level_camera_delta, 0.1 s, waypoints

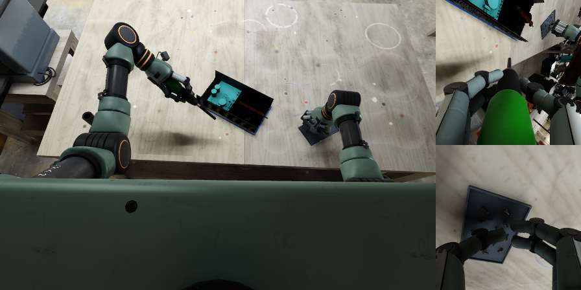R 389 791 387, 2 99 13, -77 -7 64, 5, tips 0 -12 130, 12 10 131, -12 11 130. L -107 601 412, 65 72 -24, 72 -68 -9, 20, tips 0 21 145, 12 -15 146, -12 -17 146. Base. Camera 830, 0 93 36, 100 0 0

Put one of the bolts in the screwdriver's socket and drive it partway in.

R500499500500501501499t500500499i500500500m500500500 L565495465470483487486t500469485i500527486m500525488 B500500500
